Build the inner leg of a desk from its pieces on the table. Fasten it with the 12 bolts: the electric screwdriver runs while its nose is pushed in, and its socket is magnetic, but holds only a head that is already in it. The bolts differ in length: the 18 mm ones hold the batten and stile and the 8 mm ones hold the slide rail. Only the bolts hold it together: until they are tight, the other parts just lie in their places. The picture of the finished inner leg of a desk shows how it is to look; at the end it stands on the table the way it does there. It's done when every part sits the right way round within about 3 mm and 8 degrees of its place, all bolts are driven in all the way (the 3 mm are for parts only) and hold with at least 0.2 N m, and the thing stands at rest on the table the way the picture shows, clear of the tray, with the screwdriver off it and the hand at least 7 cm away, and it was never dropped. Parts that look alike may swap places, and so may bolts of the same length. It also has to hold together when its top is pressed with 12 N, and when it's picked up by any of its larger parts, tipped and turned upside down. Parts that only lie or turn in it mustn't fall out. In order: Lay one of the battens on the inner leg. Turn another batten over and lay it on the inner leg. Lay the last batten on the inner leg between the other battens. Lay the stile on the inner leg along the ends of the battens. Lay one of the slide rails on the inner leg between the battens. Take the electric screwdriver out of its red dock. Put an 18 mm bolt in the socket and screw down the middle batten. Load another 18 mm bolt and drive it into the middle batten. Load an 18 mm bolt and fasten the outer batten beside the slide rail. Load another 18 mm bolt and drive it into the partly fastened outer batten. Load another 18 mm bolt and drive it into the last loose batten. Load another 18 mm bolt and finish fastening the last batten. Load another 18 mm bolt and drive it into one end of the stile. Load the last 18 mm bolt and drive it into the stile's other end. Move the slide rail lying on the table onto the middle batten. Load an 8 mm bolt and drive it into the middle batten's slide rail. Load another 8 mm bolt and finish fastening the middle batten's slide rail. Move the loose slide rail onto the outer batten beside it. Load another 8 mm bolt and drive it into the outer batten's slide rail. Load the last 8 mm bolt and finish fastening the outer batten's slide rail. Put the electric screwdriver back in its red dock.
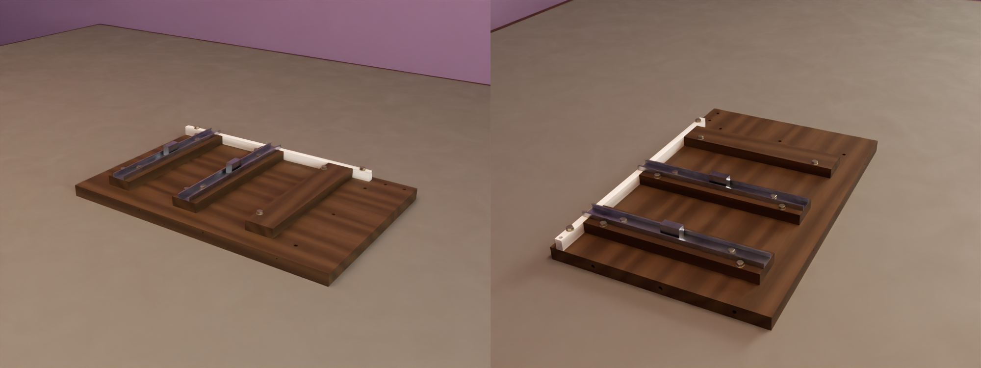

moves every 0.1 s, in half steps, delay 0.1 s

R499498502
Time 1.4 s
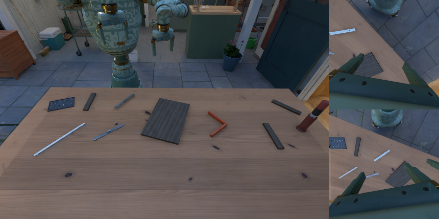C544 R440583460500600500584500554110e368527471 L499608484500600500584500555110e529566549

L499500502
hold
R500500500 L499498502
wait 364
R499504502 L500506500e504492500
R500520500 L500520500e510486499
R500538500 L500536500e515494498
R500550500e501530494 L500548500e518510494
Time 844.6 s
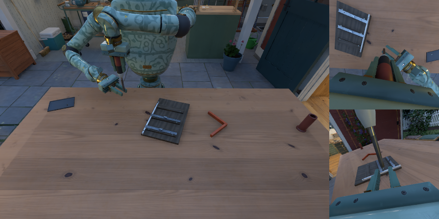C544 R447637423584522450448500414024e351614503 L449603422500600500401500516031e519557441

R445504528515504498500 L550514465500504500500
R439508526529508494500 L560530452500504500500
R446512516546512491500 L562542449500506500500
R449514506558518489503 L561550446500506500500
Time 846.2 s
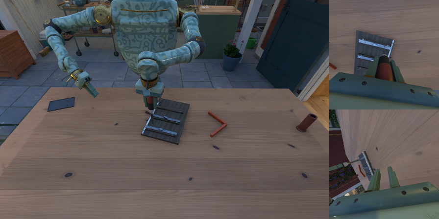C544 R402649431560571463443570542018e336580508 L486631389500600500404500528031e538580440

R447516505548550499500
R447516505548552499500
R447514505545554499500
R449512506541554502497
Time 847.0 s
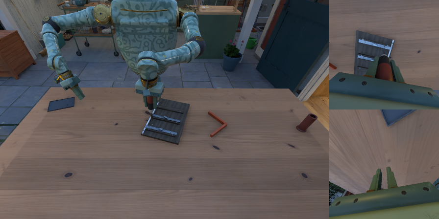C544 R380656433536591478508520598015e335579508 L486631389500600500404500528031e538580440

R447514505531560507500
R447512505529562511503
R447512505526564511500
R447512505525564513494
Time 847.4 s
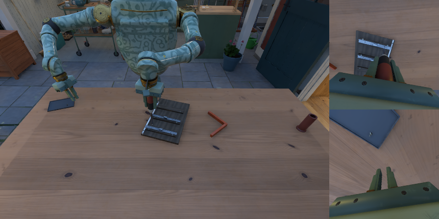C544 R368659434522597486551501586018e336580506 L486631389500600500404500528031e538580440

R447512505522564514500
R449512506519564514500
R452512506517562515500
R459510505512552515500
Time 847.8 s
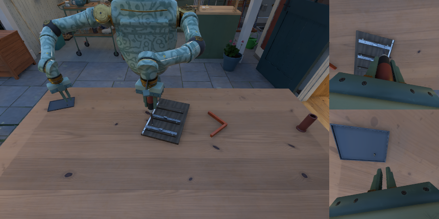C544 R356662435508600495585496552011e337583504 L486631389500600500404500528031e538580440

R469506504509538512500
R482502503505522508500
R493500503
hold
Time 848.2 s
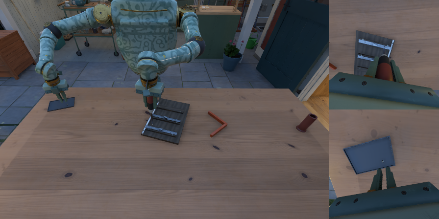C544 R351663435500600500596500529011e337584503 L486631389500600500404500528031e538580440

hold
hold
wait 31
L500500500
L499510497
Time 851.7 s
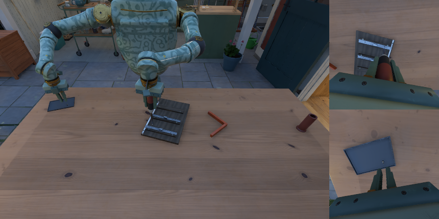C544 R351663436500600500596500530011e337584503 L486631389500600500404500528031e538580440

L498518496
L498522499
L500520500499500502500
L500512500
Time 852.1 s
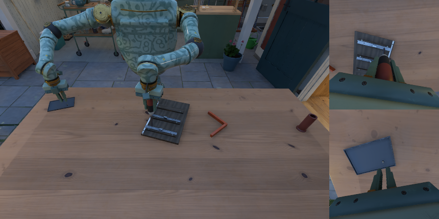C544 R351663435500600500596500530011e337584503 L485635388500600500404500528031e536583440

L500504500
hold
L499502502
hold
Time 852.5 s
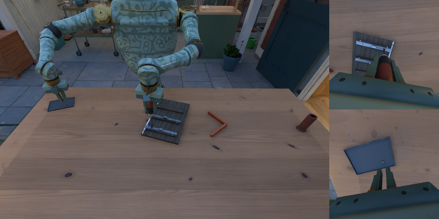C544 R351663436500600500596500530011e337584503 L485637388499600500404500528031e536584440

L501502503
hold
hold
hold
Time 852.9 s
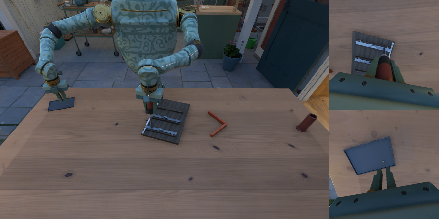C544 R351663436500600500596500530011e337584503 L485637388499600500404499528031e536584440

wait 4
L499500502
L499502502
L501502503
hold
hold
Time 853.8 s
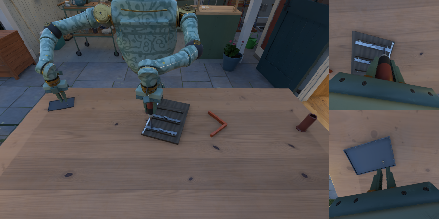C544 R351663436500600500596500530011e337584503 L485638389499600499404500528031e537584440

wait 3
L500502500
L500506500
L500510500
L500510500
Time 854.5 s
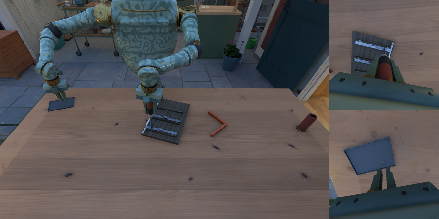C544 R351663436500600500596500530011e337584503 L485638388499600500404500528031e536585440

hold
hold
hold
hold
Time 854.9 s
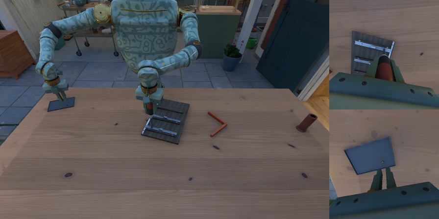C544 R351663436500600500596500530011e337584503 L485639388500600500404500528031e536585440

hold
L502508501
hold
L500508500
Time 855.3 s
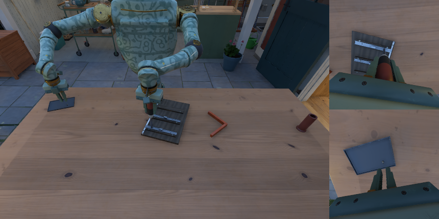C544 R351663436500600500596500530011e337584503 L485639389499600499404500528031e536585441

L500508500
hold
L502508501
L502510501
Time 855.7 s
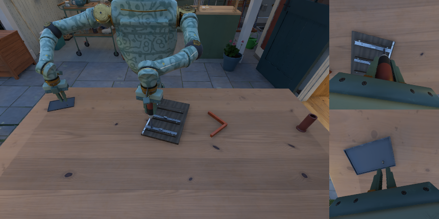C544 R351663436500600500596500530011e337584503 L485639389500600500404500528031e536585441

hold
L500508500
hold
L500510500
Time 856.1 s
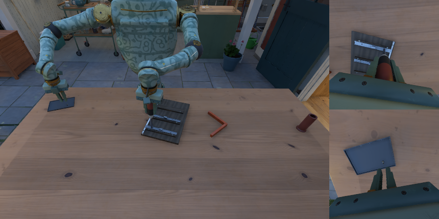C544 R351663436500600500596500530011e337584503 L485640389499600500404500528031e536585441

hold
hold
hold
hold
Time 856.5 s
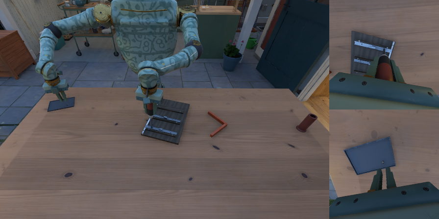C544 R351663436500600500596500530011e337584503 L485640388500600500404500528031e536585441

hold
hold
L502510501
hold
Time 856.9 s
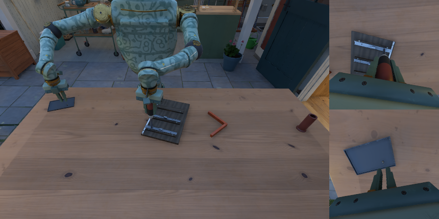C544 R351663436500600500596500530011e337584503 L485640389500600500404500528031e536585441

hold
L500510500
hold
hold
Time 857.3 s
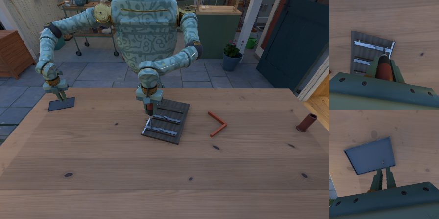C544 R351663436500600500596500530011e337584503 L485640389499600500404500528031e536585441

hold
L502502501
L502494501
L500494500500496500500
L500498500500494500500
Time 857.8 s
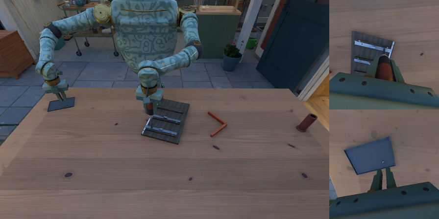C544 R351663436500600500596500530011e337584503 L485639388499600500404499527031e536585440

L499496502500494500500
L499492502500496500500
L500490500500498500500
L502488501
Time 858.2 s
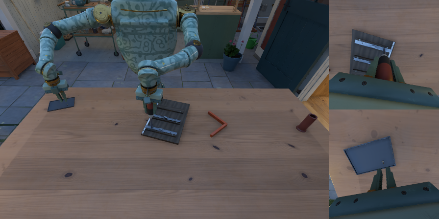C544 R351663435500600500596500530011e337584503 L485639388500600500403500524031e536584440

L501492503
hold
hold
hold
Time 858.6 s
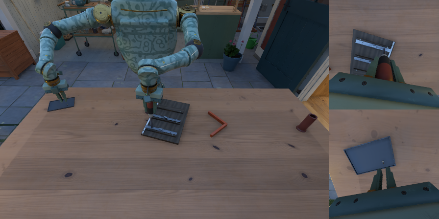C544 R351663436500600500596500530011e337584503 L485637389500600500403500524031e536584440

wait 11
R500500500500500500497
R500508500500500500505
R500522500500496500514
R500536500500494500500
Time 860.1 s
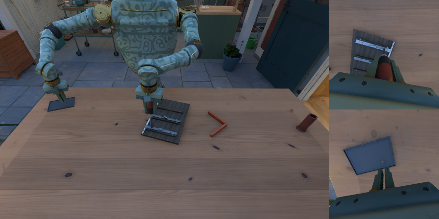C544 R351666435500600500595500531021e338585503 L485637389500600500403500524031e536584440

R499544502500494500487
R499536502
R500522504
R500510504
